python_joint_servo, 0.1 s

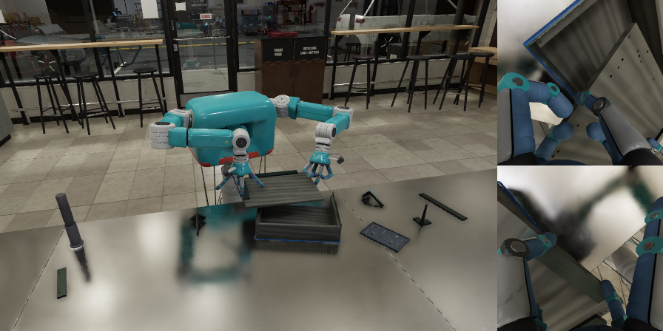R joints 96 47 -80 100 99 -87 -92, 459 -131 128, -1 -4 -100, -96 27 0, 78, tips 0 -44 123, 92 0 112, 0 47 124, -91 0 113. L joints 74 58 -59 101 -95 69 39, 543 174 125, 28 -34 -90, 89 -25 37, 6, tips 0 0 123, 19 0 91, 0 -19 91, -19 0 91. Torso joints 338. Base. Camera 1509 -530 793, -83 34 -45, 40 92 -3
right.servo_j([1.680, 0.813, -1.393, 1.738, 1.729, -1.516, -1.611])
right.gripper.move(0.078)
right.move_thumb(0.000, -0.044, 0.123)
right.move_index(0.092, 0.000, 0.112)
right.move_middle(0.000, 0.047, 0.124)
right.move_ring(-0.091, 0.000, 0.113)
left.servo_j([1.295, 1.013, -1.033, 1.762, -1.665, 1.212, 0.681])
left.gripper.move(0.006)
left.move_thumb(0.000, 0.000, 0.123)
left.move_index(0.019, 0.000, 0.091)
left.move_middle(0.000, -0.019, 0.091)
left.move_ring(-0.019, 0.000, 0.091)
torso.move(0.338)
base.move(0.000, 0.000, 0.000)

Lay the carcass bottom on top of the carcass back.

right.servo_j([1.691, 0.788, -1.383, 1.717, 1.730, -1.499, -1.594])
right.gripper.move(0.079)
right.move_thumb(0.000, -0.047, 0.123)
right.move_index(0.095, 0.000, 0.109)
right.move_middle(0.000, 0.046, 0.123)
right.move_ring(-0.095, 0.000, 0.110)
left.servo_j([1.296, 0.997, -1.026, 1.778, -1.648, 1.195, 0.689])
left.gripper.move(0.008)
left.move_thumb(0.000, 0.002, 0.124)
base.move(0.000, 0.000, -0.001)
